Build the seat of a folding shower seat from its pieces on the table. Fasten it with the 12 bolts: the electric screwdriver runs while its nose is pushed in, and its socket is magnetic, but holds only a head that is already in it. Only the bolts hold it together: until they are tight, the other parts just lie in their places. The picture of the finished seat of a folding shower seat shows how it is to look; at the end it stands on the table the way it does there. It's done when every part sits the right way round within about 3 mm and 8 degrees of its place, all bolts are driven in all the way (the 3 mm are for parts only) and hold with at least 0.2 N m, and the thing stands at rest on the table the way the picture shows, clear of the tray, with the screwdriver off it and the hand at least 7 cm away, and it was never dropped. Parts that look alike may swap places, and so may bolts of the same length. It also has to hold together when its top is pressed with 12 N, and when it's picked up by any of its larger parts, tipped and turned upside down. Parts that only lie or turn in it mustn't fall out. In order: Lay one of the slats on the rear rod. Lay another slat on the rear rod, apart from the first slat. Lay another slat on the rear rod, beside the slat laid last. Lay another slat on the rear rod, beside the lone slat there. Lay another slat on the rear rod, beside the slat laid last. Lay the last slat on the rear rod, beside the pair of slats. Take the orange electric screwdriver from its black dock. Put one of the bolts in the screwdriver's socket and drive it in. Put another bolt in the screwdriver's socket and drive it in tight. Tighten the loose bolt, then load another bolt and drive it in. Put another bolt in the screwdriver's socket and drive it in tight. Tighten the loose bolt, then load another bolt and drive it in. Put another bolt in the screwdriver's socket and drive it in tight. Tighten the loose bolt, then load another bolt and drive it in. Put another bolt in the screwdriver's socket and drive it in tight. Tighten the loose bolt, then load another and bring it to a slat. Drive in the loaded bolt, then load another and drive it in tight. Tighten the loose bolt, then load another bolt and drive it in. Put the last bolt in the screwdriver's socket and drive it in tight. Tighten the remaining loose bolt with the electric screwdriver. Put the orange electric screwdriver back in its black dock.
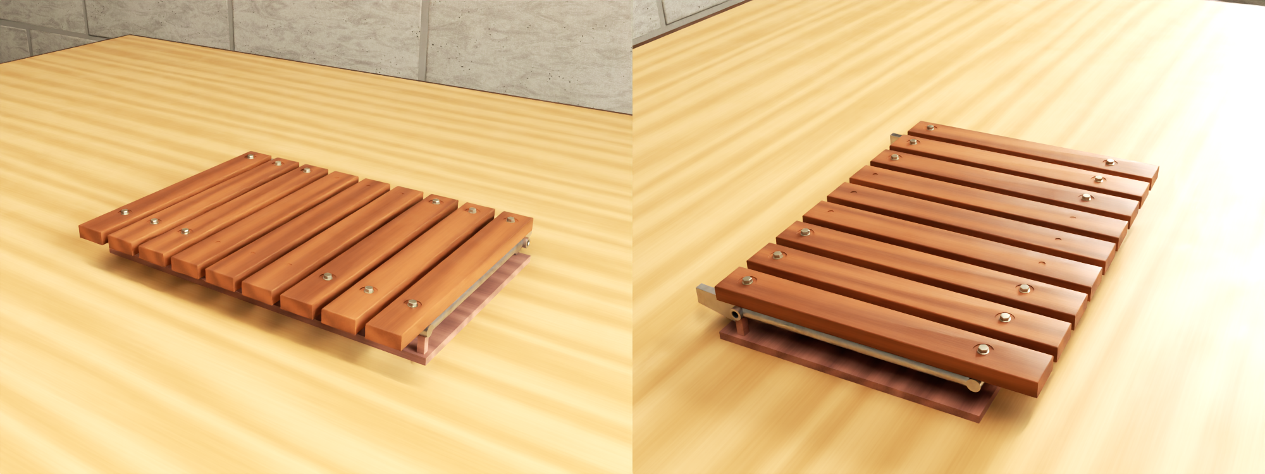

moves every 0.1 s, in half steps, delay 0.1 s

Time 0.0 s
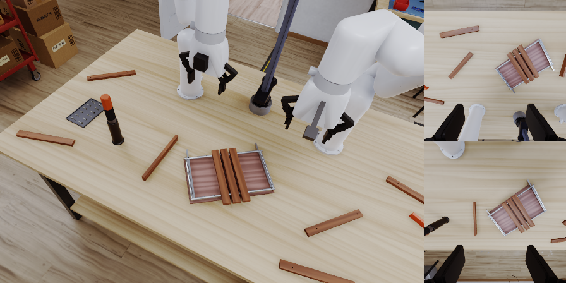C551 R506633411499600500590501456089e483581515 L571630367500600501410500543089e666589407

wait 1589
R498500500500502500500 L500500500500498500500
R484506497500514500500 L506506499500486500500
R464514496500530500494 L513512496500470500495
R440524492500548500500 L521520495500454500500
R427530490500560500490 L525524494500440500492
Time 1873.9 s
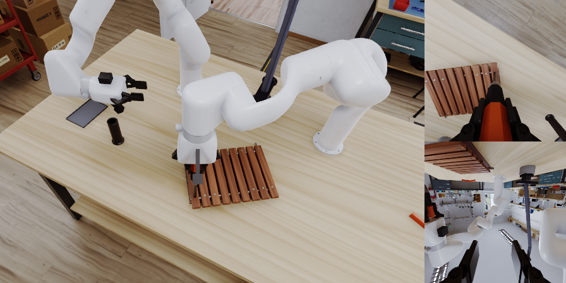C551 R454659432600499495505500600052e450596487 L502666362500600502400500495031e601601400

L499462518
L496468548500502500500
L496478576500504498500
L492478598500504500500
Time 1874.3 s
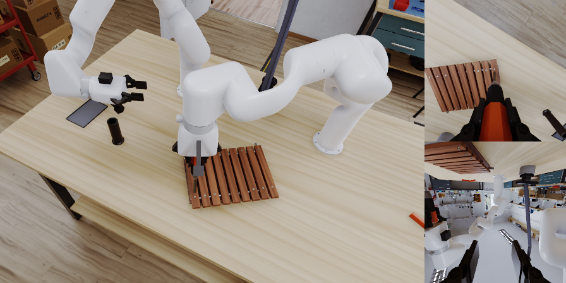C551 R454659432600499495505500600052e450596487 L501660368499600502400500496031e603598404

L495476605500504500500
L497478607
L497478607500504500500
L494476609
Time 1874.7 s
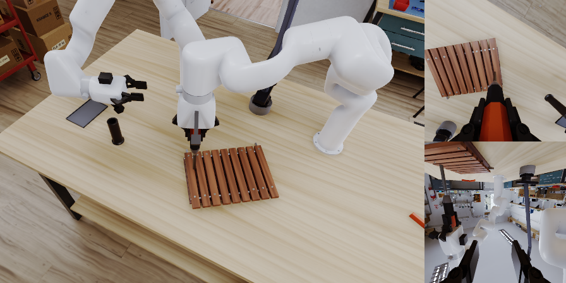C551 R454659432600499495505500600052e450596487 L500656390500600502400500498031e605593411

L493478606500504500500
L493480606
R506500499 L493480606500504500500
R529500497 L493480602
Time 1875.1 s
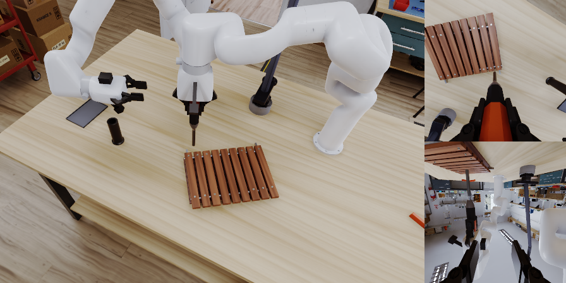C551 R454659432600499495505500600052e450596487 L498652413500600502400500501031e605591418

R556500495 L496484588500502500500
R582500495 L497488568
R594500497 L498492546500502500500
R589500498 L499496520
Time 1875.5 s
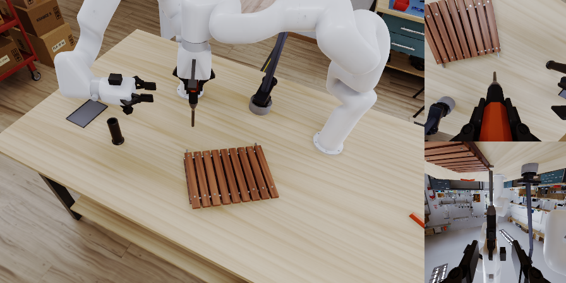C551 R464659431600499495505500600052e456592487 L497649429500600501400500503031e604591421

R575498498
R553498499
R541498499 L500498500
R520500501
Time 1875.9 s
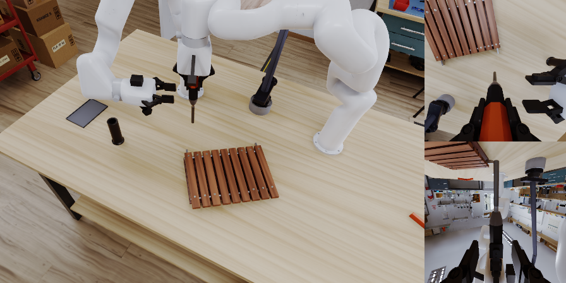C551 R481659431600499496504500600052e466586489 L497649431500600501400500503031e603591421

R506500501
hold
hold
hold
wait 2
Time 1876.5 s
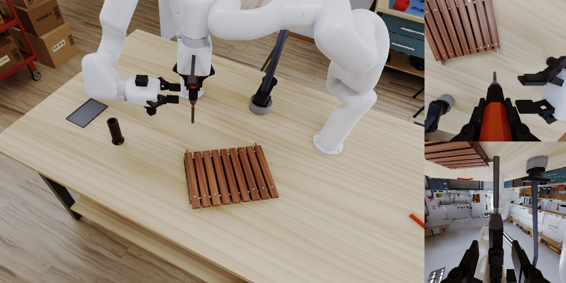C551 R483659431600499495505500600052e467586489 L497649431500600501400499503031e603591421

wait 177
R504500501
R516498501
R530496501
R540496501
R540498501
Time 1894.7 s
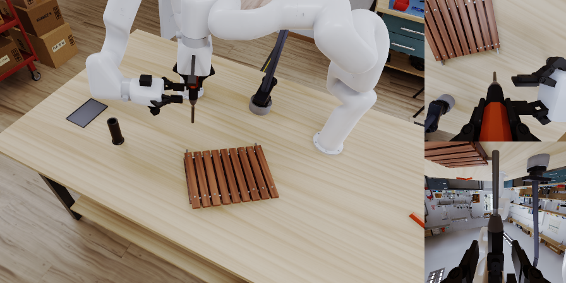C551 R488658431600499495505500600052e470585490 L497649431500600501400500503031e603591421

R543500499
R541500497
R535500498
R522500500
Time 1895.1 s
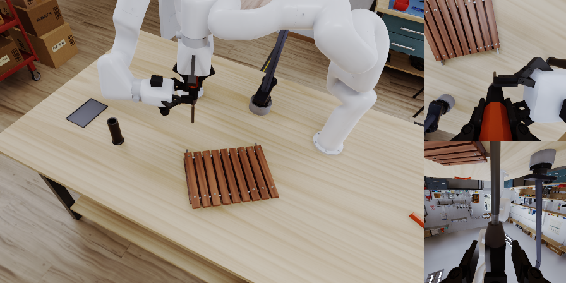C551 R496658431600499496504500600052e475583491 L497649431500600501400500503031e603591421

R512500500
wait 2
R500500500500500500460
R500500500500500500460
R500500500500500500460
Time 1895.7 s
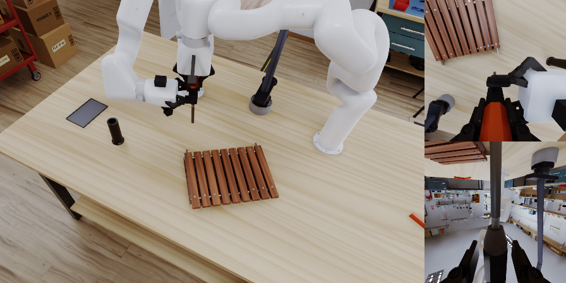C551 R498658431600499495504500600052e476583491 L497649431500600501400499503031e603591421

hold
R500500500500500500460
R500500500500500500465
hold
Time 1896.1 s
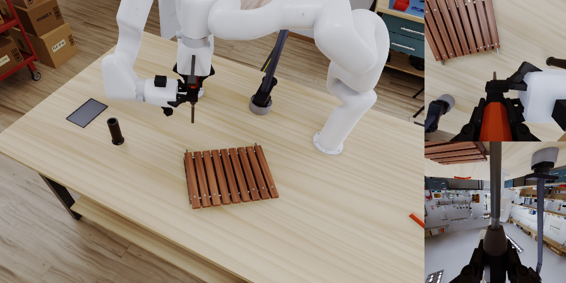C551 R498658431600499496504500600030e476583491 L497649431500600501400499503031e603591421

hold
hold
hold
hold
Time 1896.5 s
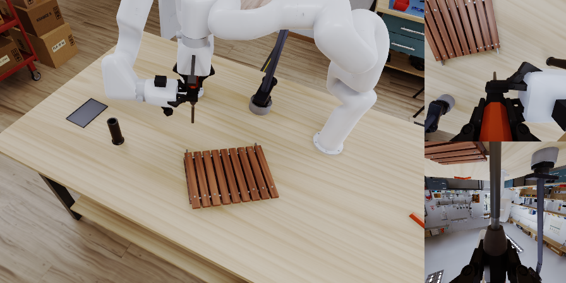C551 R498658431600499496504500600030e476583491 L497649431500600501400499503031e603591421

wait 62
L500500500500500500521
hold
hold
hold
hold
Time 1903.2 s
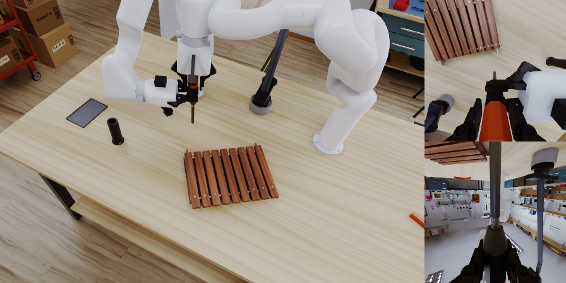C551 R498658431600499495505500600030e476583491 L497649431499600501400499503052e603591421

hold
hold
hold
R498498500 L500498500
R480496499501508504500 L500480500
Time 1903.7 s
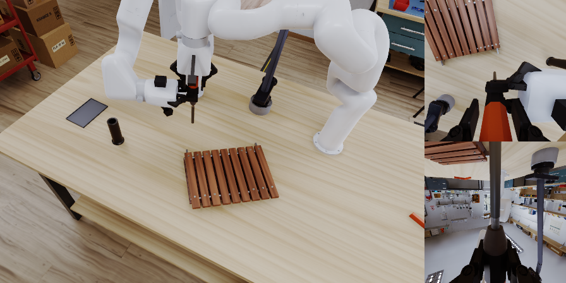C551 R498658431600499496504500600030e476583491 L497649431500600501400500503052e603591421

R454494496503518509500 L498454500
R422490493504528515500 L498426500
R398488491505536517500 L504410501
R374488491504546513500 L524410504
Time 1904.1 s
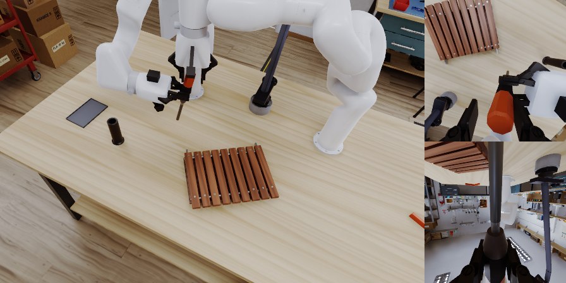C551 R489656430598509483517499599030e480581495 L496639431500600502400500503055e601592422

R365486494503548507500 L549436508
R375486496501548506500 L572472504
R383482495499548506500 L594490497
R384480493496548499500 L603498503
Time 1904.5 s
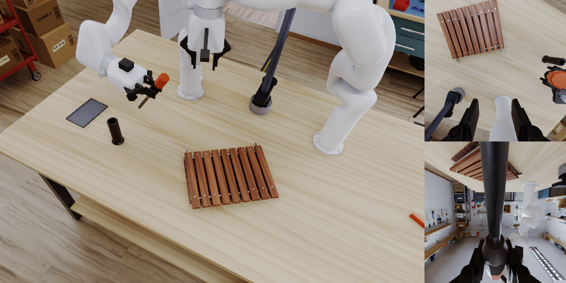C551 R459653428584515447553500585030e481581500 L510628432499600501400499503052e615585426

R386480491493546495500 L601502500
R382482491489546490500 L585502498
R388482492486542488500 L557496499
R402494494488536488500 L533498497
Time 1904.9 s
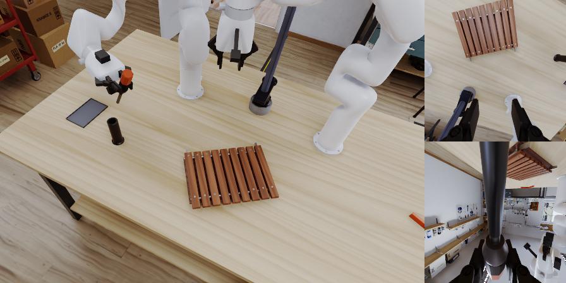C551 R435649426563507423577501564030e475582501 L527628432499600501400499503052e633580438

R428512496489528490500
R460534495493518495500
R480554497496510497500
R494566497e452518496
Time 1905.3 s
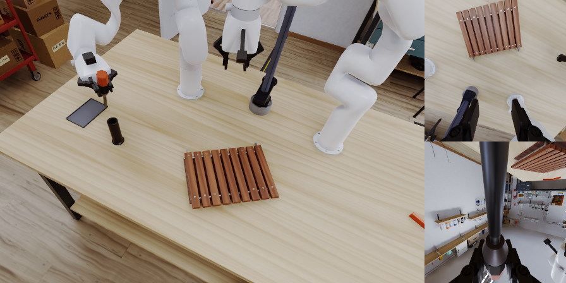C551 R424656426552500414586500552030e466584500 L529628432499600501400499503052e634580439

R498574500 L500500500
R500574500
R502568500
R500554500
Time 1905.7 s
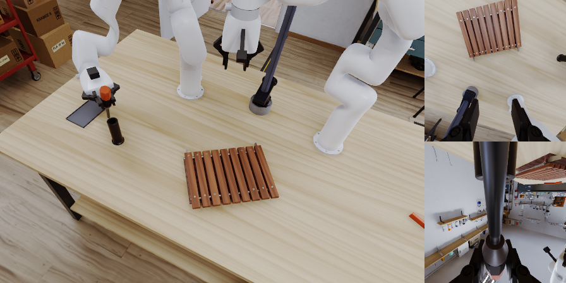C551 R424671426552499414586500552030e456590498 L529628432499600501400499503052e634580439

R500534498
R500520498500500500500
R500514500
R498512500
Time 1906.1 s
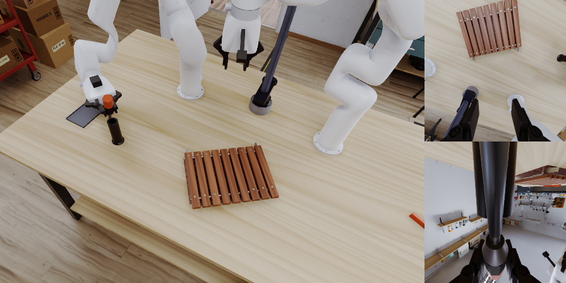C551 R424677426552500414586500552030e452592497 L529628432499600501400499503052e634580439

R500512500
R502512498
R505512497
R505514497
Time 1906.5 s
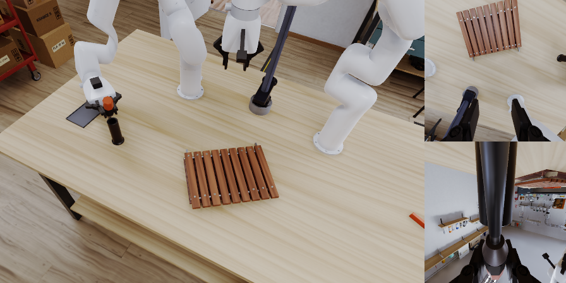C551 R424679426551501414586500551030e450593497 L529628432499600501400499503052e634580439

R505514495
R505514493
R508514491
hold
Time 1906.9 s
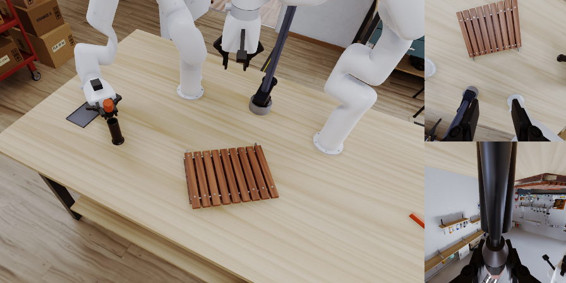C551 R423681426551501414586500551030e449594497 L529628432499600501400499503052e634580439

R507510493498498498521
R505508497498500498500
hold
hold
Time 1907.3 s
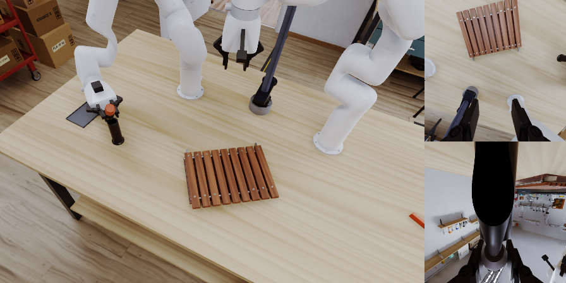C551 R424683425552500414586500552043e448595496 L529628432500600501400499503052e634580439

hold
hold
hold
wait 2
R494498513
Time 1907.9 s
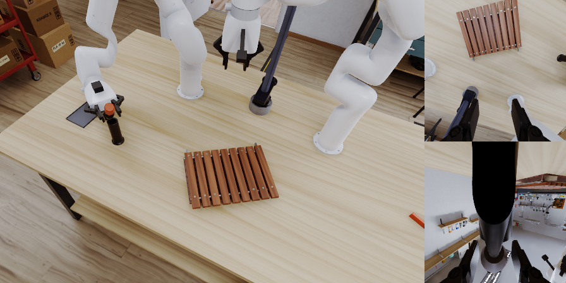C551 R424683425552499414586500552051e448595496 L529628432500600501400499503052e634580438

R483494530
R470490548
R466488557
R463488563
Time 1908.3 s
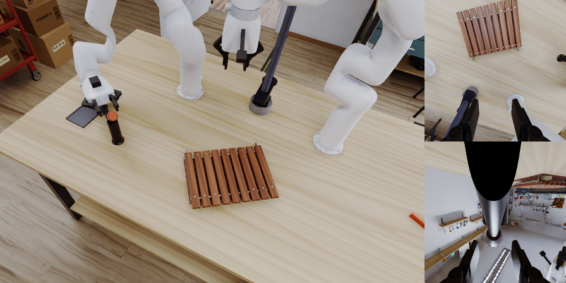C551 R419681434551500414586500551051e447596499 L529628432499600501400499503052e634580439

R463490563
R469492552
R478494537
R491496519
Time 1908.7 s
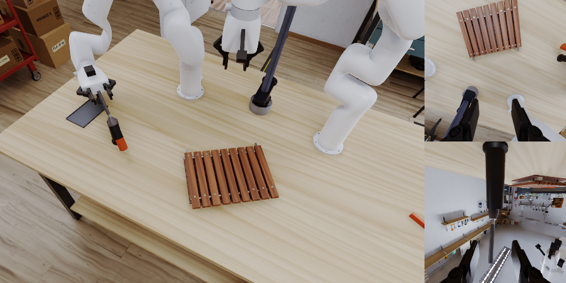C551 R413679444551499414586500551051e445597502 L529628432499600501400499503052e634580439

hold
hold
hold
hold
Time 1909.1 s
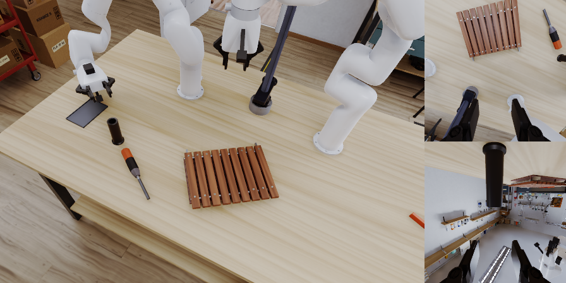C551 R412679446551499414586500551051e444597503 L529628432500600501400499503052e634580438

hold
hold
hold
hold
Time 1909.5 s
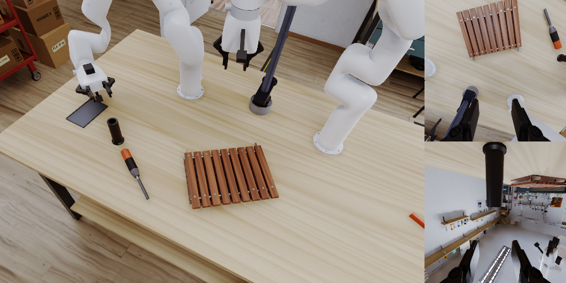C551 R412679446552499414586500552051e444597503 L529628432500600501400499503052e634580438

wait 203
R500486500
R500466500
R500452498499500504500
R505448495501498508500
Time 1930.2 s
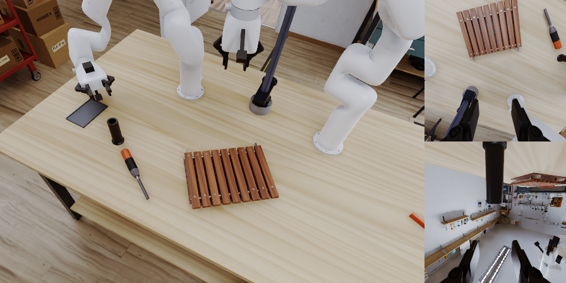C551 R412674446551499414586500551051e448594503 L529628432500600501400500503052e634580438

R511462484498496524500
R517486472496492546500
R525502461494488560500
R523506459495488566500
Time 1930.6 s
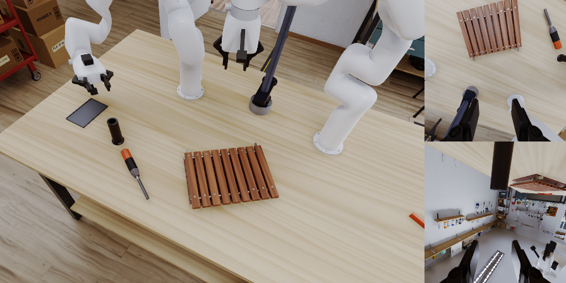C551 R415668442554510416581521555051e457588502 L529628432500600501400500503052e634580438

R527508458495488566500
R527506460495486566500
R525506461495482566500
R525506459496476564500
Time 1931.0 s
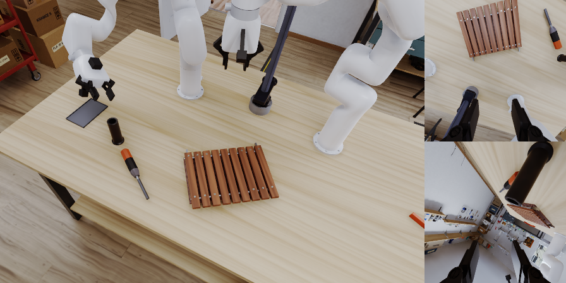C551 R420670433552532421556558560051e470583500 L529628432500600501400500503052e634580438

R523506459498474562500
R523506459498472562500
R521506461498470561500
R522510463500468559500
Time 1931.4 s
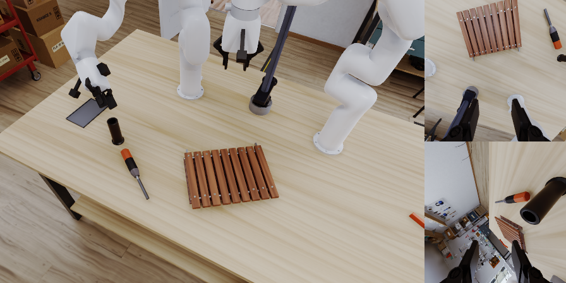C551 R426671425548552429512576564051e480581500 L529628432500600501400500503052e634580438

R523512461500464559500
R522518463501462557500
R520522465503460553500
R523526461506454552500
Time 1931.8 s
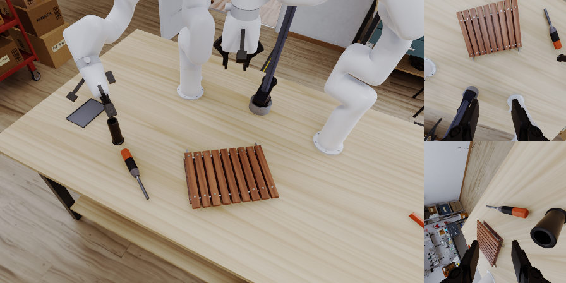C551 R429674418541568439470573561051e486580500 L529628432500600501400500503052e634580438

R520530465506452550500
R518530466507452546500
R517528468509450544500
R520528467509448542500
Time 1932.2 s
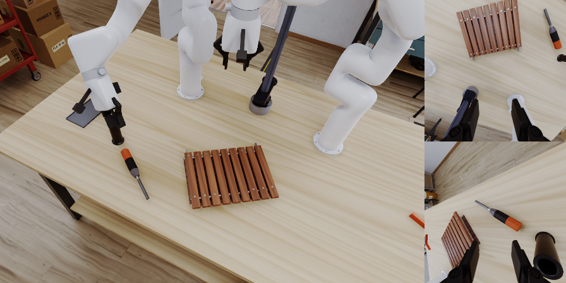C551 R434681410531585457424549541051e486580498 L529628432500600501400499503052e634580438

R520528467512446540500
R520530467514444537500
R520530467515442533500
R519530469515442531500
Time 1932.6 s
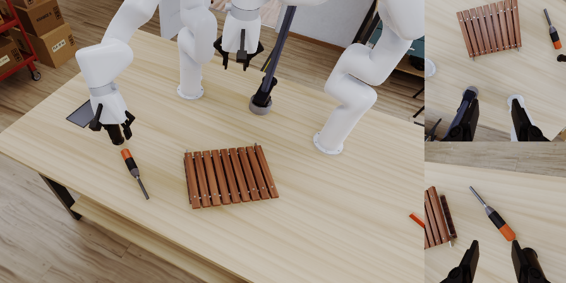C551 R438687403520595475403523508051e483581493 L529628432500600501400499503052e634580439

R524528465517440529500
R520526465520440526500
R515528470521444522500
R514534474517452519500e468518462
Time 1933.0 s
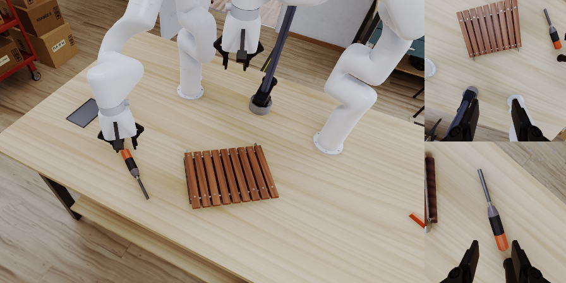C551 R442692396508599493406505467051e477584485 L529628432499600501400499503052e634580439

R511540482512466514500
R505538495
R500530500
R500514502500500500500
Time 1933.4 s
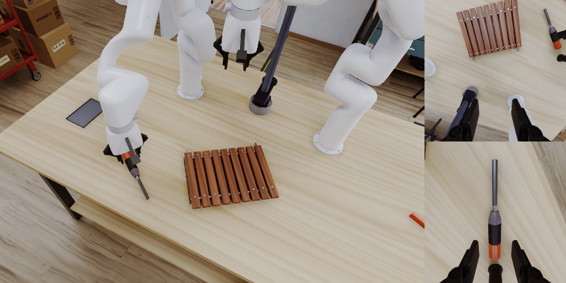C551 R444700393500600501414501449051e473587480 L529628432499600501400499503052e634580439

hold
hold
hold
R500500500
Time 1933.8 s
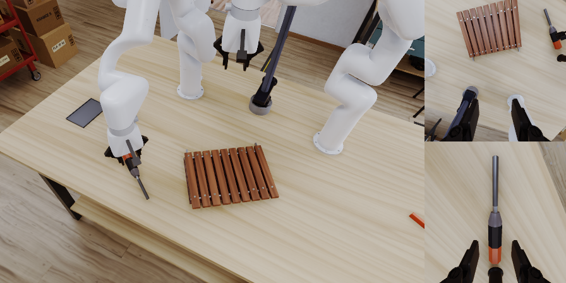C551 R444701393500600501414501449051e473587480 L529628432500600501400499503052e634580439

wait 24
R500502500
R502516500502500500500
R502534498
R504542499502500500500
R500536500502500502500
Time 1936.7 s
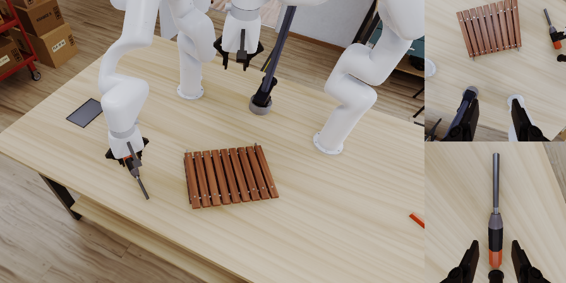C551 R445704393500600502414501449051e471588478 L529628432500600501400499503052e634580439

R502528500
R502524500
R500522500
R498520502
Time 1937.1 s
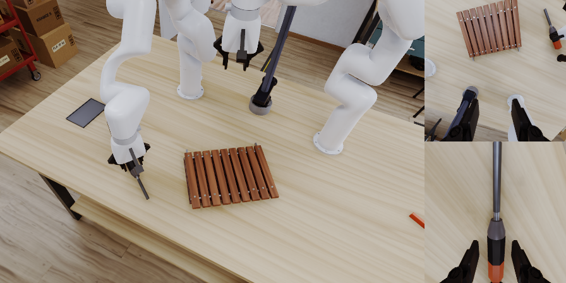C551 R445711393500600503414501449051e468591474 L529628432499600501400499503052e634580439

R498520500
R498520500
R500514498
hold
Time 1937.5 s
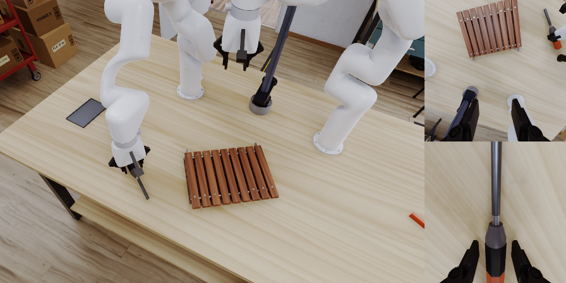C551 R445716393500600503414501449051e467592472 L529628432500600501400499503052e634580439

hold
R502500500500500500460
R502500500500500500460
R500500500500500500460
hold
